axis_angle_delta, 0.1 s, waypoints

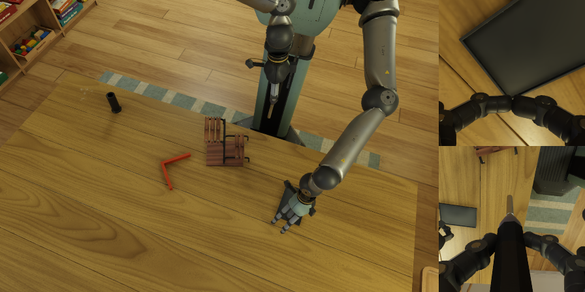R 391 39 379, -4 9 -100, -98 -20 2, 21, tips 0 -22 144, 23 77 145, 0 17 145, -23 78 145. L 635 250 37, 7 3 -100, -78 63 -3, 0, tips 0 8 128, 23 -90 139, 0 -6 129, -23 -80 144. Base. Camera 1106 123 1143, -50 -20 -85, -37 93 0

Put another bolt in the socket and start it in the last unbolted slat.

right position: -0.1 0.0 0.1; gripper: 0.6; thumb: 0.0 1.9 -0.7; middle: 0.0 -2.9 -1.5; ring: 0.0 0.1 0.0
left position: 0.0 0.0 0.3; rotation: 0.04 0.06 -1.00 36.8; thumb: 0.0 -0.2 -0.1; index: 0.0 0.0 0.0; middle: 0.0 0.4 -0.2; ring: 0.0 0.0 0.0
base: 0.0 0.0 0.0
